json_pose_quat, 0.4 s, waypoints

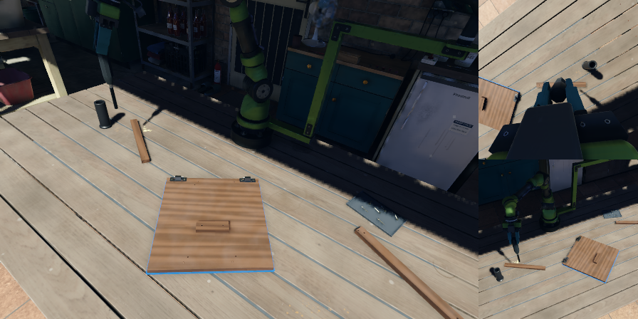R 349 -345 337, 33 -13 -93, -37 -93 0, 29. Camera 792 431 593, -67 -40 -62, -57 82 8
{"arm": {"position": [0.349, -0.345, 0.337], "rotation": [0.033, 0.966, -0.183, 0.177], "gripper": 0.029}}

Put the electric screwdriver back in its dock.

{"arm": {"position": [0.327, -0.482, 0.321], "rotation": [0.049, 0.946, -0.269, 0.174], "gripper": 0.001}}
